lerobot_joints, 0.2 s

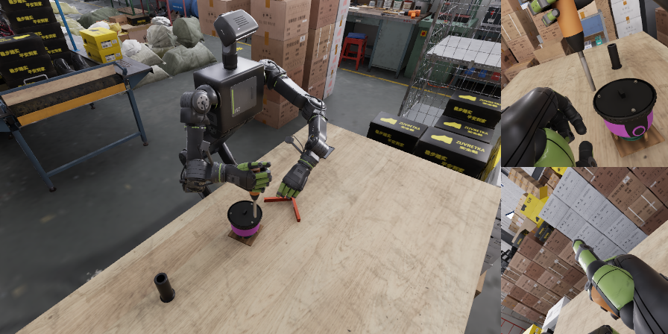R joints 19 25 30 112 84 -74 55, 483 -292 343, 25 97 0, 97 -25 -2, 0, tips 67 95 79, 22 52 84, 5 50 85, -12 49 85, -31 58 84. L joints 73 -1 -78 59 -73 48 155, 480 -217 151, -25 -34 -90, -28 92 -27, 2, tips 17 -35 106, 18 -59 108, 7 -43 74, -10 -40 66, -21 -39 59. Torso joints 383. Base. Camera 893 -815 884, -52 56 -64, 74 68 -1
{"right_j1.pos": 19.2, "right_j2.pos": 24.9, "right_j3.pos": 30.4, "right_j4.pos": 112.3, "right_j5.pos": 83.9, "right_j6.pos": -74.0, "right_j7.pos": 54.9, "right_grip.pos": 0, "right_thumb_x.pos": 66.6, "right_thumb_y.pos": 94.9, "right_thumb_z.pos": 79.2, "right_index_x.pos": 22.1, "right_index_y.pos": 52.5, "right_index_z.pos": 84.5, "right_middle_x.pos": 4.9, "right_middle_y.pos": 50.4, "right_middle_z.pos": 84.5, "right_ring_x.pos": -11.8, "right_ring_y.pos": 48.8, "right_ring_z.pos": 84.5, "right_little_x.pos": -30.7, "right_little_y.pos": 57.9, "right_little_z.pos": 84.3, "left_j1.pos": 73.2, "left_j2.pos": -1.5, "left_j3.pos": -77.8, "left_j4.pos": 59.4, "left_j5.pos": -72.5, "left_j6.pos": 47.6, "left_j7.pos": 154.7, "left_grip.pos": 2, "left_thumb_x.pos": 17.4, "left_thumb_y.pos": -34.7, "left_thumb_z.pos": 106.3, "left_index_x.pos": 18.3, "left_index_y.pos": -59.4, "left_index_z.pos": 107.9, "left_middle_x.pos": 6.6, "left_middle_y.pos": -43.1, "left_middle_z.pos": 74.0, "left_ring_x.pos": -9.8, "left_ring_y.pos": -40.5, "left_ring_z.pos": 66.1, "left_little_x.pos": -21.4, "left_little_y.pos": -39.3, "left_little_z.pos": 59.2, "t1.pos": 383.2, "forward.pos": 0.0, "left.pos": 0.0, "turn_left.pos": 0.0}

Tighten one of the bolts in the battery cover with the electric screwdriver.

{"right_j1.pos": 18.4, "right_j2.pos": 25.2, "right_j3.pos": 29.7, "right_j4.pos": 113.1, "right_j5.pos": 83.3, "right_j6.pos": -74.4, "right_j7.pos": 55.5, "right_grip.pos": 0, "right_thumb_x.pos": 64.7, "right_thumb_y.pos": 95.2, "right_thumb_z.pos": 80.2, "right_index_x.pos": 22.0, "right_index_y.pos": 52.5, "right_index_z.pos": 82.3, "right_middle_x.pos": 4.9, "right_middle_y.pos": 49.7, "right_middle_z.pos": 80.8, "right_ring_x.pos": -11.8, "right_ring_y.pos": 48.4, "right_ring_z.pos": 82.2, "right_little_x.pos": -30.4, "right_little_y.pos": 58.2, "right_little_z.pos": 84.2, "left_j1.pos": 73.1, "left_j2.pos": -1.5, "left_j3.pos": -77.8, "left_j4.pos": 59.4, "left_j5.pos": -72.5, "left_j6.pos": 47.6, "left_j7.pos": 154.7, "left_grip.pos": 2, "left_thumb_x.pos": 17.5, "left_thumb_y.pos": -35.3, "left_thumb_z.pos": 106.4, "left_index_x.pos": 18.2, "left_index_y.pos": -59.5, "left_index_z.pos": 107.9, "left_middle_x.pos": 6.6, "left_middle_y.pos": -43.1, "left_middle_z.pos": 74.1, "left_ring_x.pos": -9.8, "left_ring_y.pos": -40.1, "left_ring_z.pos": 65.6, "left_little_x.pos": -21.2, "left_little_y.pos": -39.5, "left_little_z.pos": 59.0, "t1.pos": 383.2, "forward.pos": 0.1, "left.pos": 0.0, "turn_left.pos": 0.0}
